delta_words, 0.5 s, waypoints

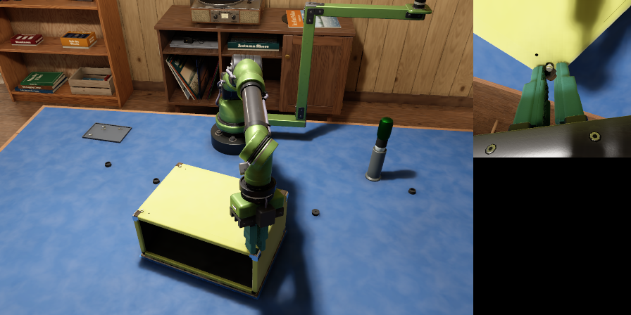R 29 649 550, -2 99 -15, 90 8 42, 12. Camera 814, -1 61 79, 100 1 0

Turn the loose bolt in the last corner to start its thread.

R right 1 away 1 ccw 9 close 12
